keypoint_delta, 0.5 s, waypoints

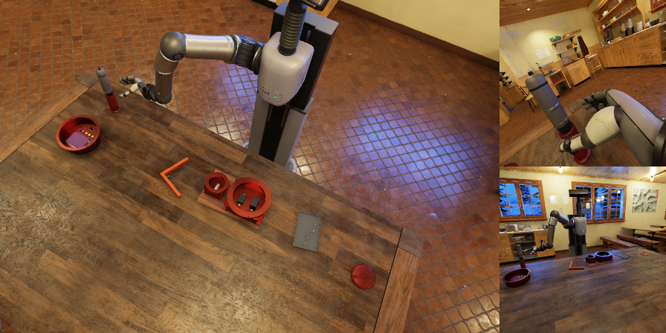R -442 1029 981, -94 30 -17, -18 0 98, 70, tips 13 -2 105, 17 81 105, 3 81 105, -10 81 102. Base. Camera 1168, 9 85 52, 100 -10 0

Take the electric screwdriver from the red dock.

R477503540529485455491485453t500500500i500500500m500500500r500500500 B500500500
